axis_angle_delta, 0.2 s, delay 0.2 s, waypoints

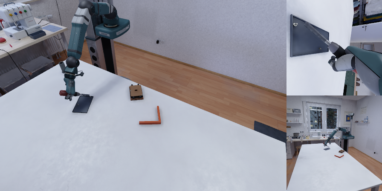R 206 -732 64, -41 -44 -80, 81 -58 -10, 0, tips 35 65 102, 20 40 64, 5 40 63. Base. Camera 942 -1101 780, -31 63 -71, 89 46 2

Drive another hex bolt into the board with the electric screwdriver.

position: 1.8 0.9 3.0; rotation: -0.88 0.20 0.44 15.1; thumb: 0.0 0.1 0.0; index: 0.0 0.9 -0.7; middle: 0.0 0.5 -0.5
base: 0.1 0.0 0.0
